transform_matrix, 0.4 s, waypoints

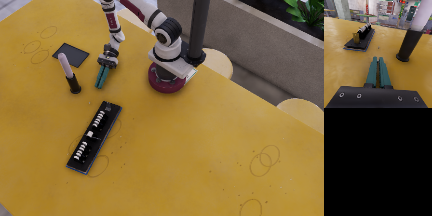R 227 -207 775, 90 32 -30, 34 -94 0, 6. Camera 673 495 1875, -41 -32 -85, -62 79 0
matrix: 0.285 0.335 0.898 0.227 0.103 -0.942 0.319 -0.207 0.953 0.001 -0.303 0.775; gripper: 0.006

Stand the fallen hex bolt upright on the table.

matrix: 0.286 0.336 0.897 0.227 0.103 -0.942 0.320 -0.207 0.953 0.001 -0.304 0.774; gripper: 0.020
